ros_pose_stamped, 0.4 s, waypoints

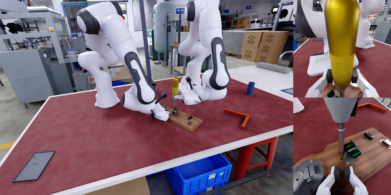R 383 -17 36, 0 88 -47, 100 0 0, 9. L 382 42 140, -26 -97 1, -97 26 0, 33. Camera 1099 -320 519, -87 22 -44, 28 96 -6
right_pose: {position: {x: 0.3825, y: -0.0167, z: 0.0364}, orientation: {x: -0.607, y: -0.605, z: -0.364, w: 0.364}}
right_gripper: {position: 0.0087}
left_pose: {position: {x: 0.3822, y: 0.0420, z: 0.1397}, orientation: {x: 0.429, y: -0.557, z: 0.432, w: 0.565}}
left_gripper: {position: 0.0334}

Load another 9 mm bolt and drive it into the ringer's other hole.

right_pose: {position: {x: 0.3827, y: -0.0167, z: 0.0368}, orientation: {x: -0.605, y: -0.605, z: -0.366, w: 0.366}}
right_gripper: {position: 0.0093}
left_pose: {position: {x: 0.3818, y: 0.0411, z: 0.1371}, orientation: {x: 0.430, y: -0.556, z: 0.433, w: 0.564}}
left_gripper: {position: 0.0000}
